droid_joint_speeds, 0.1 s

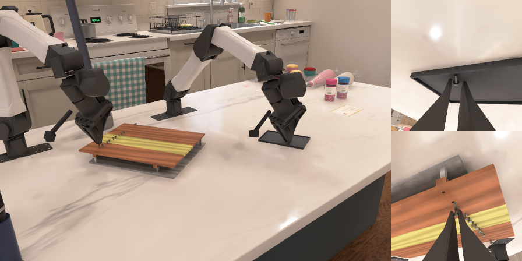R joints 32 -2 120 52 62 -71, 276 -113 824, -13 48 -87, -96 -27 -1, 6. L joints -6 46 66 52 120 65, 562 401 777, 20 52 -83, -96 27 -6, 13. Camera 1176 -420 1209, -75 55 -37, 60 80 -3

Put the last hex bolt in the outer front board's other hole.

[-0.03, 0.05, -0.03, 0.01, 0.00, -0.01, 1.00, 0.00, 0.00, 0.00, 0.00, 0.00, 0.00, 0.83]
